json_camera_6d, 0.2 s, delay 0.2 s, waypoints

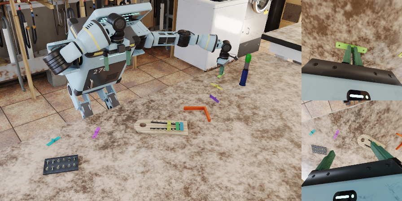R -160 -172 1355, -3 85 52, 78 -30 54, 110. L 521 -203 2064, -3 85 52, -59 41 -69, 7. Base. Camera 915, 3 -85 -53
{"right": {"position": [-0.160, -0.172, 1.355], "rotation": [-0.619, -0.425, 0.660, 0.785, -0.300, 0.542], "gripper": 0.110}, "left": {"position": [0.521, -0.203, 2.064], "rotation": [0.806, 0.328, -0.492, -0.591, 0.411, -0.694], "gripper": 0.007}, "base": [0.000, 0.000, 0.000]}

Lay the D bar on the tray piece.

{"right": {"position": [-0.160, -0.172, 1.355], "rotation": [-0.619, -0.425, 0.660, 0.785, -0.300, 0.542], "gripper": 0.110}, "left": {"position": [0.522, -0.220, 2.054], "rotation": [0.806, 0.328, -0.493, -0.592, 0.411, -0.694], "gripper": 0.000}, "base": [0.000, 0.000, 0.000]}
